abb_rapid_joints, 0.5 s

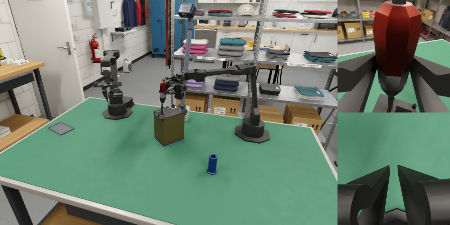R joints 24 -20 109 0 76 -1, 340 -343 998, 24 11 -97, 43 -90 1, 9. L joints 78 12 85 -79 52 -89, 329 -24 1082, 88 -41 -23, -41 -91 3, 33. Camera 1341 318 1507, -85 -26 -45, -29 96 0
T_ROB_R: MoveAbsJ [24.3,-19.7,108.8,0.0,76.0,-1.4], vmax, fine, tool0;
T_ROB_R: g_MoveTo 9.4;
T_ROB_L: MoveAbsJ [77.7,12.5,85.1,-78.9,52.2,-89.0], vmax, fine, tool0;
T_ROB_L: g_MoveTo 32.7;

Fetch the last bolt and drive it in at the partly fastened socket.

T_ROB_L: g_MoveTo 22.4;
